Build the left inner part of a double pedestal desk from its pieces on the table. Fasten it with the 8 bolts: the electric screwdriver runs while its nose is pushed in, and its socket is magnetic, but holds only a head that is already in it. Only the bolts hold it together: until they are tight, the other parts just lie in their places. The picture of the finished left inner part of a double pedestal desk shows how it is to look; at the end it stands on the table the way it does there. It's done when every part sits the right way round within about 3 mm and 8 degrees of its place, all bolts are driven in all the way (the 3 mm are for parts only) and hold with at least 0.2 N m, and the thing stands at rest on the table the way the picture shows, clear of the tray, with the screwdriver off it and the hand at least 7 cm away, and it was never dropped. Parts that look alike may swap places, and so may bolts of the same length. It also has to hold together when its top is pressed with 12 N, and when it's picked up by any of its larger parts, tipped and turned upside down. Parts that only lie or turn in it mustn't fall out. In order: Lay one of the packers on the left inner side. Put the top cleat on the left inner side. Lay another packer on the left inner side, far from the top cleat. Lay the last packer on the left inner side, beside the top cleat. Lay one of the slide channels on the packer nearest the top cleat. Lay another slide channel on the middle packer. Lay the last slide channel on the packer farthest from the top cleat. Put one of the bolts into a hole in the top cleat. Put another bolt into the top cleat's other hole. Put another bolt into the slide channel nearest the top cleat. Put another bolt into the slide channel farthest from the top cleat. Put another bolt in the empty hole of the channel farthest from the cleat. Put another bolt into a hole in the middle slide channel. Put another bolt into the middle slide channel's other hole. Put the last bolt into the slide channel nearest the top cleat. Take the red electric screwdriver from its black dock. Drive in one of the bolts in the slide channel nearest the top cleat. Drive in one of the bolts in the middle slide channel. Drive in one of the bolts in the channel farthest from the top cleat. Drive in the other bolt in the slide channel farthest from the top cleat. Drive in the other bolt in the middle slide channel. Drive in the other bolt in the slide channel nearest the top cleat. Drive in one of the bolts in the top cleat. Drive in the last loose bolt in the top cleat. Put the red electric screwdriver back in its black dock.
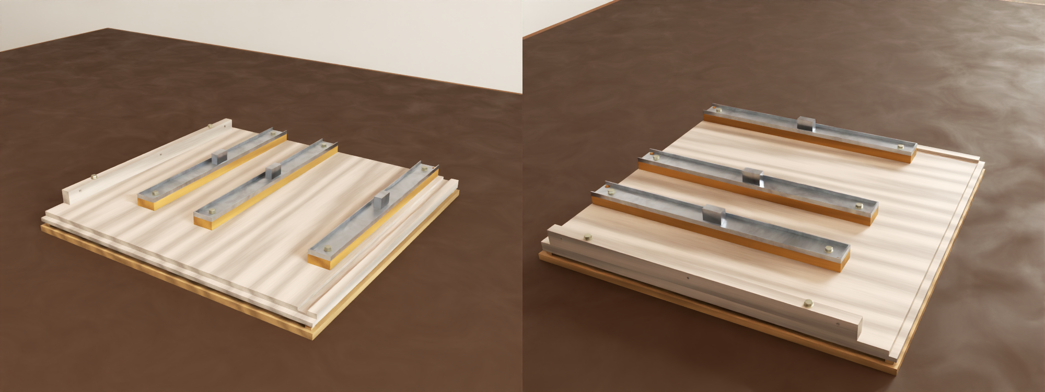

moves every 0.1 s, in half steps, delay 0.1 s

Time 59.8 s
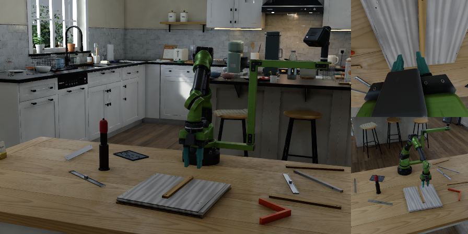C511 R520619647500600500405500531037e528524715

R599504500502484499500
R600504502502484499500
R601504508500484500500
R601504517499484498500
R600504526499484498500
